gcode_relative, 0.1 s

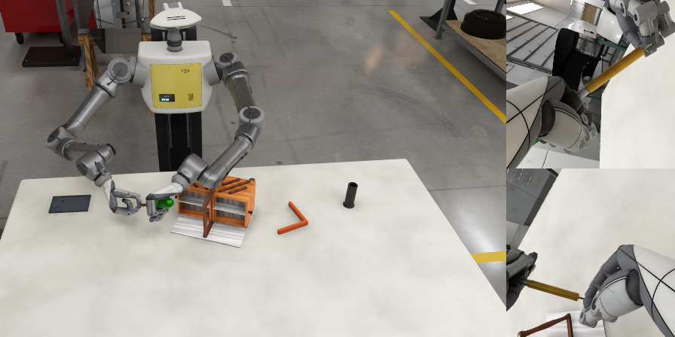R 718 -152 149, 13 97 -22, 66 -26 -71, 0, tips 19 44 123, 20 56 124, 7 47 75, -11 45 67. L 849 -95 177, 65 -15 -75, -18 92 -34, 0, tips 23 -65 115, 22 -42 71, 6 -40 72, -10 -39 64. Base. Camera 2077 -5 1333, -78 15 -60, 15 99 5

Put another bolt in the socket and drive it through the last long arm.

T1 G91 G1 X-0.9 Y-0.4 Z-1.2
T1 M100 (thumb) 0.0 -1.0 0.0
T1 M100 (index) 0.0 1.0 0.0
T2 G91 G1 X1.3 Y1.4 Z1.6
